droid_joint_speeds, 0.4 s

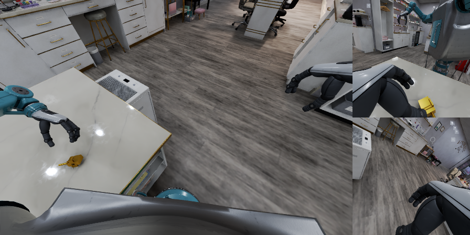R joints 60 81 -29 127 78 -79 33, 451 -341 275, -1 0 -100, 98 17 -1, 59, tips 15 10 124, 21 84 125, 4 84 125. L joints 70 73 -86 55 137 -107 -76, 306 479 95, -69 -25 -68, -34 94 0, 60, tips 15 -9 124, 21 -85 125, 5 -84 125. Torso joints 252. Base. Camera 162 7 535, 57 6 -82, 10 -100 0

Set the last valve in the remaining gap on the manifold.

[0.00, 0.00, 0.00, 0.00, 0.00, 0.00, 0.00, 0.38, 0.000, 0.000, 0.000, 0.000, 0.000, 0.000, 0.000, 0.000, 0.000, -0.09, -0.07, -0.01, -0.04, 0.00, 0.07, -0.06, 0.37, 0.000, 0.000, 0.000, 0.000, 0.000, 0.000, 0.000, 0.000, 0.000, 0.000, 0.000, 0.000, 0.000]
